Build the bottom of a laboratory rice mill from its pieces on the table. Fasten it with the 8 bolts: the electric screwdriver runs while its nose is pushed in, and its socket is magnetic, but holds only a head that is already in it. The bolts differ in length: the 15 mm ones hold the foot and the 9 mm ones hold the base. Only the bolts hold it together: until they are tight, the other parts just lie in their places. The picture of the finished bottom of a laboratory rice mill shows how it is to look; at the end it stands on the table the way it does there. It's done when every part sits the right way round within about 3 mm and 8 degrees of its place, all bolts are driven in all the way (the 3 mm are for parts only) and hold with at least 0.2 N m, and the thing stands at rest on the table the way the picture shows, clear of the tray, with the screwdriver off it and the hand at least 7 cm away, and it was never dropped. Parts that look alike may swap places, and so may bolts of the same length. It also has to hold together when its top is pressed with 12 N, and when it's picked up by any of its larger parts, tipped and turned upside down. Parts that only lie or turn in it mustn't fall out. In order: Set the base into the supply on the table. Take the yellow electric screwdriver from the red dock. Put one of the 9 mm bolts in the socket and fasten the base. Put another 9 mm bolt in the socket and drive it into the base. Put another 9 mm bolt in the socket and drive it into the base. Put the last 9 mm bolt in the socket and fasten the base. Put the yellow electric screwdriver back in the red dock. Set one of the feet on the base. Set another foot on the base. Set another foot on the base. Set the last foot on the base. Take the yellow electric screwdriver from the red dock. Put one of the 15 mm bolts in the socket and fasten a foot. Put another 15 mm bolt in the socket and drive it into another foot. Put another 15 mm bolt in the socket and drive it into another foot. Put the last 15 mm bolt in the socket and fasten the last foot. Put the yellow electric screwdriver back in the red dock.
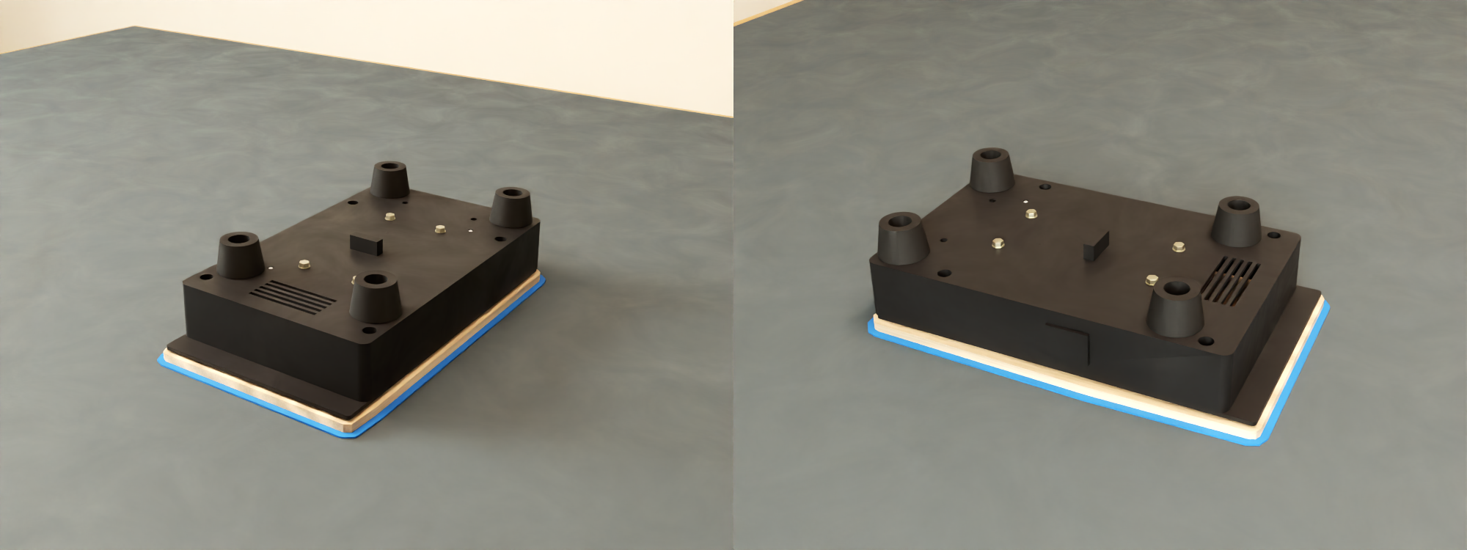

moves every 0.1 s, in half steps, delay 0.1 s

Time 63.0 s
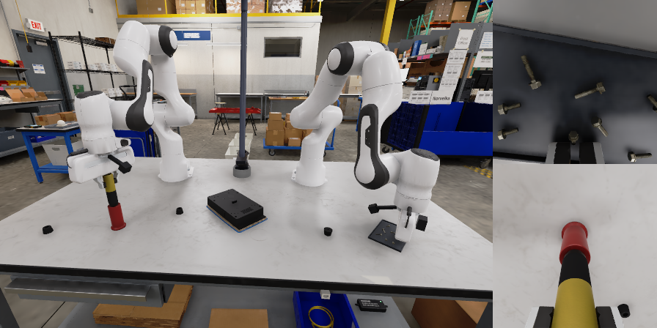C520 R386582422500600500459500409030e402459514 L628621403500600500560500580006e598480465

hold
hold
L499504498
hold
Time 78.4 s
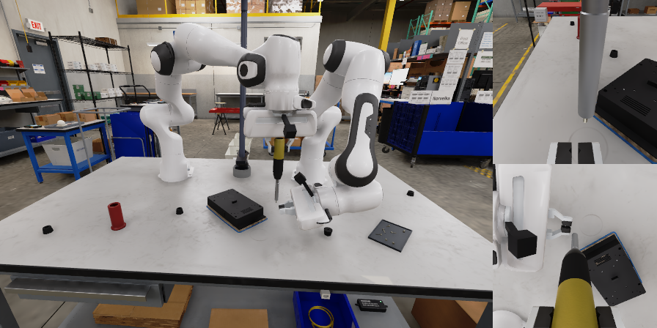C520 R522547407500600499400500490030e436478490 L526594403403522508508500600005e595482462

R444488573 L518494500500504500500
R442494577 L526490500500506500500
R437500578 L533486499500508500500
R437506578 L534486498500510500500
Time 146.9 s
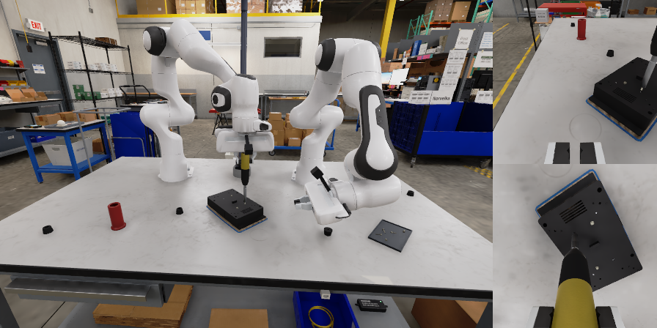C520 R499569441500600500401500490030e423462513 L537589402403522507507500600007e588478466

R500512500
R500514500
R500514500
R500512500
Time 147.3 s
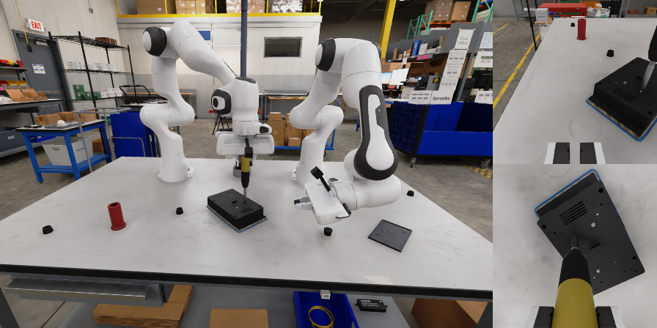C520 R499571440500600500401500490030e424462512 L537589402403522507507500600007e588478466

hold
R498508501
R498508501
hold
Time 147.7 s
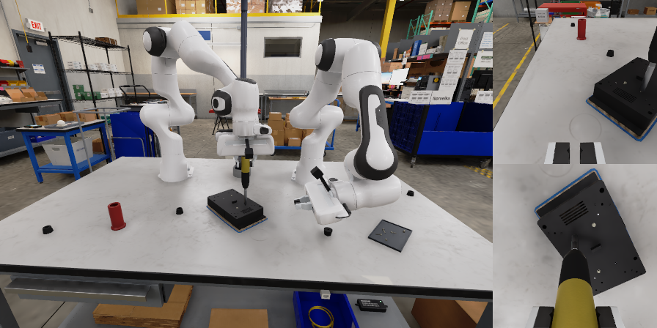C520 R499572441500600500401500490030e424463511 L537589402403522507507500600007e588478466

hold
hold
hold
hold
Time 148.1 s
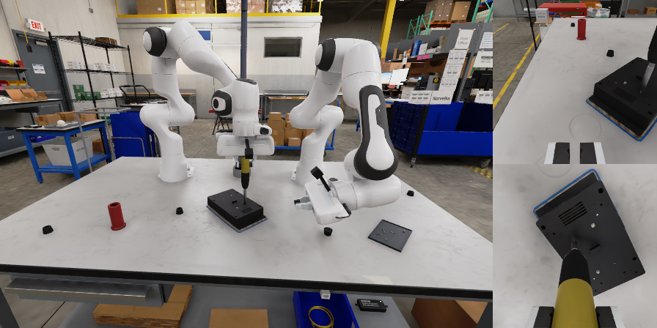C520 R499572441500600499401500490030e424463511 L537589402403522507507500600007e588478466

R498510501
hold
hold
R498510501
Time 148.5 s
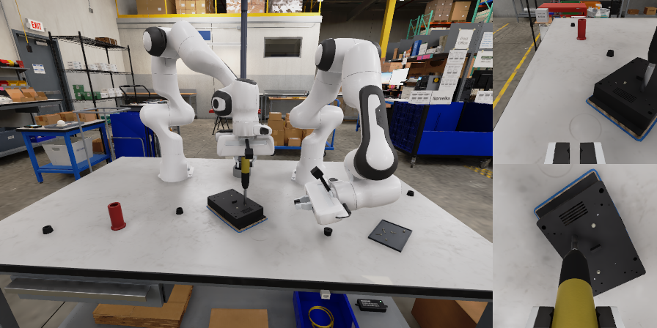C520 R499572441500600499401500490030e424463511 L537589402403522507507500600007e588478466

hold
hold
hold
R498510501
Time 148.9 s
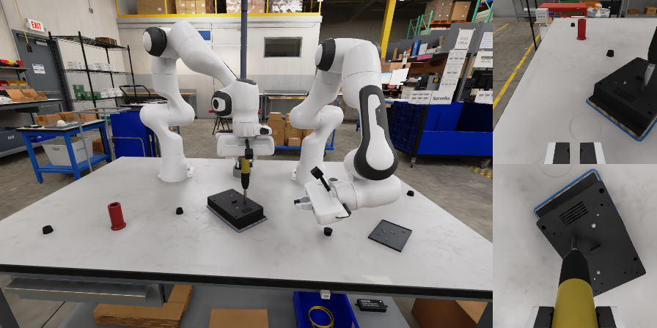C520 R499572440500600499401500490030e424463511 L537589402403522507507500600007e588478466

hold
R498510501
R498510501
hold
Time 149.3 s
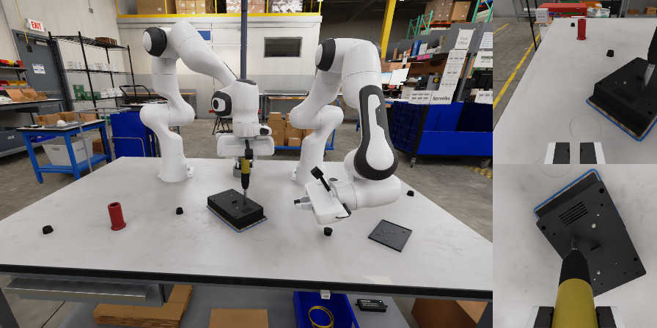C520 R499573440500600499401500490030e424463511 L537589402403522507507500600007e588478466

R498510501
hold
R498510501
hold
